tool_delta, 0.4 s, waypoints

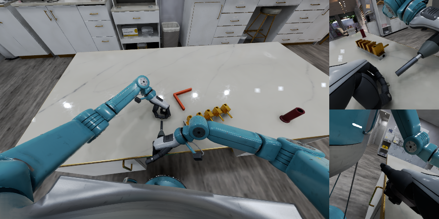R -25 510 101, -21 92 -34, -98 -19 11, 0, tips 66 95 79, 21 37 75, 4 36 73. L -15 537 308, -1 89 -45, -100 0 2, 0, tips 19 -41 106, 19 -54 107, 7 -45 63. Base. Camera 533, 0 82 57, 100 0 0

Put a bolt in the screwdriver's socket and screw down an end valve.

R486501505501499500500t498501500i501502491m501502491 L499500503500500500500t501489494i503514489m500500501 B500500500
